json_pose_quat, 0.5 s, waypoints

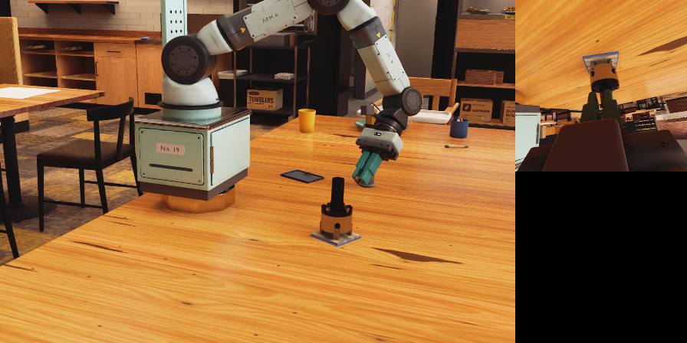R 434 -2 122, -27 -64 -72, 92 -38 0, 11. Camera 705 -1314 498, -36 89 -27, 93 38 1
{"arm": {"position": [0.434, -0.002, 0.122], "rotation": [0.209, 0.770, 0.516, -0.313], "gripper": 0.011}}

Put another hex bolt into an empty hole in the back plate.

{"arm": {"position": [0.425, -0.045, 0.099], "rotation": [0.218, 0.771, 0.481, -0.355], "gripper": 0.000}}
